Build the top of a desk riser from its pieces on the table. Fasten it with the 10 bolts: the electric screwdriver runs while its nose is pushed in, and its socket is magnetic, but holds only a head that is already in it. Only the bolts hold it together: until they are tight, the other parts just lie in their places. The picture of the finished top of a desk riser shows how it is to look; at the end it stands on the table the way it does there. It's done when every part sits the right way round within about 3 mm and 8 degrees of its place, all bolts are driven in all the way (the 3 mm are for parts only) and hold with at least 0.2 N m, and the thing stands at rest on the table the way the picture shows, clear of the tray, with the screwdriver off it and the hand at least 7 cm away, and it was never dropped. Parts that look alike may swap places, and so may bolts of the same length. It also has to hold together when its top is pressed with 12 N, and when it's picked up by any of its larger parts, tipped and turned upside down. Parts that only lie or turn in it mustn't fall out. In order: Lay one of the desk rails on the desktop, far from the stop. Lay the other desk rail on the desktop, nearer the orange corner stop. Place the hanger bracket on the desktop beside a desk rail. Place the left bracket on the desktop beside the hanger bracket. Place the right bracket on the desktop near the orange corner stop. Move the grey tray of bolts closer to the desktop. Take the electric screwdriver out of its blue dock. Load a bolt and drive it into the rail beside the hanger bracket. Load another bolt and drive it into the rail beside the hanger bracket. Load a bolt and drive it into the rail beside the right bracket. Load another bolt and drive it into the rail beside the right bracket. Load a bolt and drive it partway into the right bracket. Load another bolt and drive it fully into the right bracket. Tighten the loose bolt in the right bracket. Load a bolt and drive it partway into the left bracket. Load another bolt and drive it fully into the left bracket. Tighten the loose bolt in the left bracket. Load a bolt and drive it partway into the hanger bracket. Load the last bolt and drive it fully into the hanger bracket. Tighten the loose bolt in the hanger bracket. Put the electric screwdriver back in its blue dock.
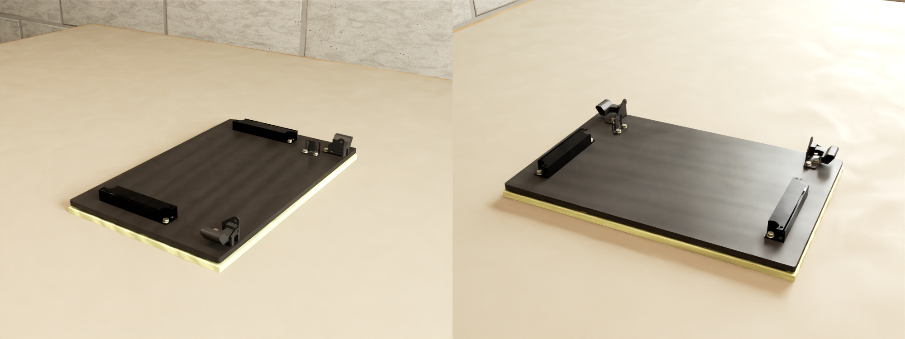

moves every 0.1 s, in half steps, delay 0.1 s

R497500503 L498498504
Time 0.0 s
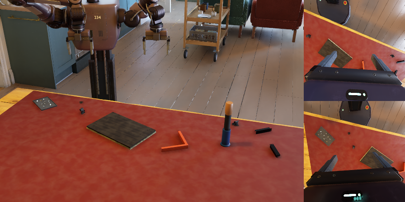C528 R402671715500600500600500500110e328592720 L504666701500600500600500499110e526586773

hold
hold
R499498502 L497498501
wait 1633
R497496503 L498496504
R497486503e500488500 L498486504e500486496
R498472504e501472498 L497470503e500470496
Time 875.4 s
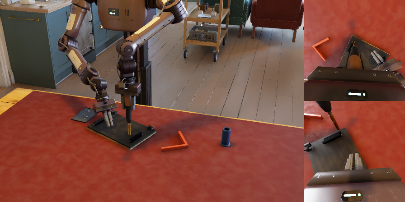C528 R444739638528580447411500454006e379663736 L471703618499600499405499530034e526598656

R411502555509500504500e446486544 L471468542504524517500
R409498554508500506500 L459458559502536525500
R411500555508500506500 L449452572501546533500
R409502554509500504500 L444448578501550538500
R411504555510502502500 L444448580499550539500
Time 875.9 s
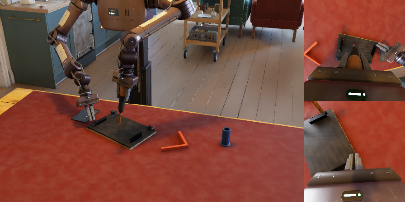C528 R419739652524585453411500454006e363658749 L462694630480598504419482555034e536594658

R414502559513512499500 L446450575495544537500e539494517
R419502565519524497500 L454458567495538533500
R424502574525538493500 L467468551496528524500
R430502581530552491500 L480480531497516516500
R437504584533564490500 L491490516499508508500
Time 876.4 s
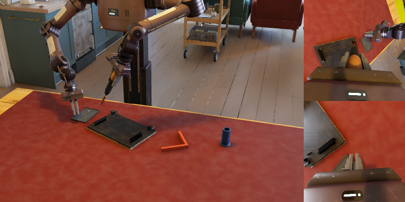C528 R396739670519591463405508471006e351650761 L449683648455588513454464581034e547593663

R447504582533570490500e498492534
R464504569530574491500
R482504556526576491500
R506502537521580492500
R523500523517582490500
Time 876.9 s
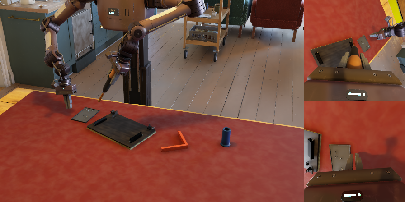C528 R384741691509598482413517546006e351649771 L447682650452587514458463583034e547593663

R535500515515584491500
R536502511514586493500
R537502510511586494500e549544502
R537500510511586494500
R536500511511586494500
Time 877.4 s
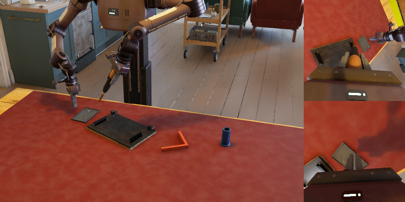C528 R392741694506599488468513594006e360657772 L448682650452587514458463583034e547593663

R535500511511586496500
R536500511510584498500
R537500510509584500500e579538504
R535502509509584500500
R535504511508582501500
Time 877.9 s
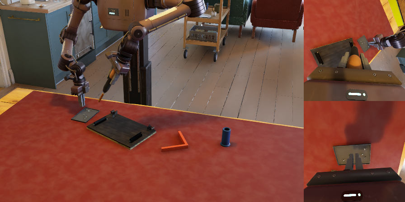C528 R402741696502600494547504588006e377667774 L448682650452587514458463583034e547593663

R528510510507570503500
R522520510506554502500
R515528506502534501500
R507532505500518500500
R501526503
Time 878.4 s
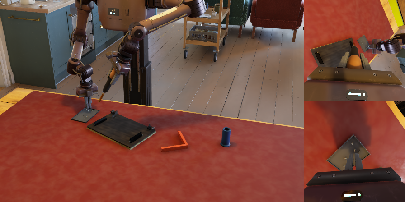C528 R409746698499600500588501548006e388671777 L448682650452587514458463583034e547593663

R499518502
hold
R499502502
hold
L501496503
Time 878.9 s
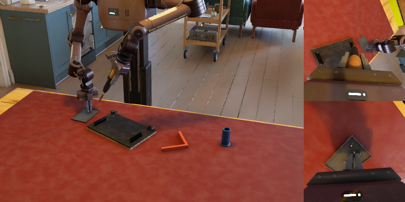C528 R409750698499600500589501545006e385670776 L448682650452587514458463583034e547593663

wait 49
R501502503
R502506501
R502510501
R502510501
R499506502
